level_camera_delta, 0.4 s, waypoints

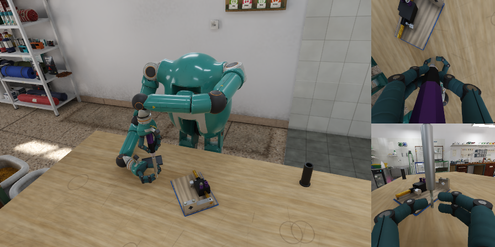R -212 838 889, 84 0 -54, -54 0 -84, 17, tips 0 -18 130, 12 16 130, -12 16 130. L -213 672 889, 2 100 0, -74 2 -68, 16, tips 0 16 145, 12 -15 146, -12 -19 146. Base. Camera 906, -5 53 85, 100 9 0

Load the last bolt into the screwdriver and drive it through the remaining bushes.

R484496510500500501500t500500500i500500500m500500500 L516491492500498500485t500471485i500524488m500524490
